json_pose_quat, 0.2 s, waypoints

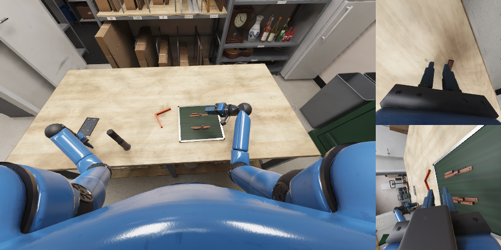R 588 -164 139, 44 71 -55, -1 -61 -79, 24. L 414 605 38, 0 0 -100, -73 68 0, 24. Base. Camera 99 -4 786, 52 -3 -86, -6 -100 0
{"right": {"position": [0.588, -0.164, 0.139], "rotation": [0.428, -0.876, 0.103, -0.199], "gripper": 0.024}, "left": {"position": [0.414, 0.605, 0.038], "rotation": [0.002, 0.397, -0.918, -0.001], "gripper": 0.024}, "base": [0.000, 0.000, 0.000]}

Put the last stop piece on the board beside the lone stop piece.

{"right": {"rotation": [0.428, -0.876, 0.102, -0.199]}, "left": {"position": [0.387, 0.612, 0.029], "rotation": [0.004, 0.394, -0.919, -0.001]}}
